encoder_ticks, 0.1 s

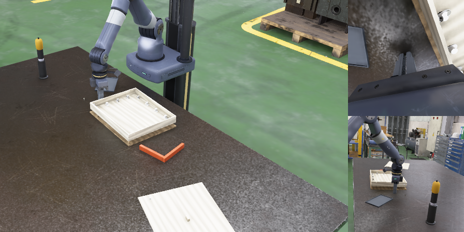R joints -20 49 84 0 47 -141, 512 165 12, 0 0 -100, 33 95 0, 6. Torso joints 430. Base. Camera 1514 1663 1062, -60 -59 -54, -73 68 5
1821,2604,3004,2051,2584,442,6,430,0,0,2048

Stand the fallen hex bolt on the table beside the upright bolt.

1821,2604,3003,2051,2585,442,6,430,0,0,2048
